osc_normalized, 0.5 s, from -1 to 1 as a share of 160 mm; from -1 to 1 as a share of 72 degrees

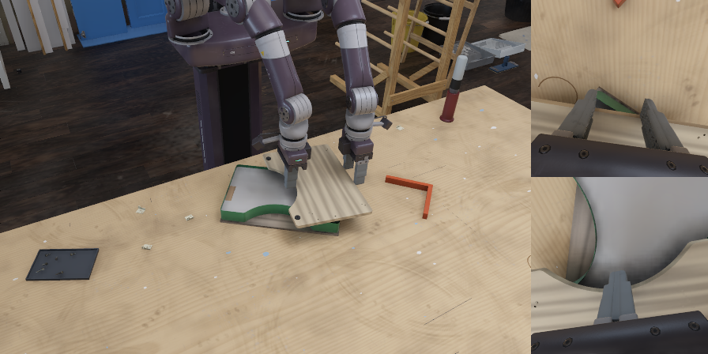R 523 -101 85, -1 -2 -100, -99 17 1, 0. L 556 78 82, 0 2 -100, 98 -18 -1, 60. Base. Camera 1401 -595 899, -71 34 -62, 44 90 -1

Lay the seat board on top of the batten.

[-0.001, 0.004, 0.001, 0.000, 0.000, 0.000, 0.99, -0.001, 0.004, 0.000, 0.000, 0.000, 0.000, -0.28, -0.019, -0.224, -0.001]
